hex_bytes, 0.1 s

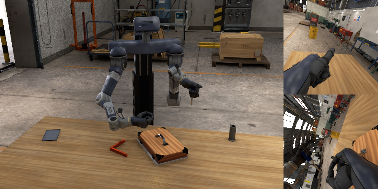R 55 728 1598, 74 -28 62, 67 23 -70, 0, tips 17 40 106, 20 51 107, 7 45 63, -10 43 56, -22 42 51. L 289 615 1564, -10 58 -81, -98 8 18, 0, tips 64 -96 80, 22 -32 67, 5 -33 71, -11 -31 70, -29 -45 76. Base. Camera 946, 0 35 93, 100 1 0

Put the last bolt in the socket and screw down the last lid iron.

8468117F781280882EFFF80080080080080080080080080080080080080080080082B81E84D72E7F6846FFF7EB7F3800800800800800800800800800800800800800800800800
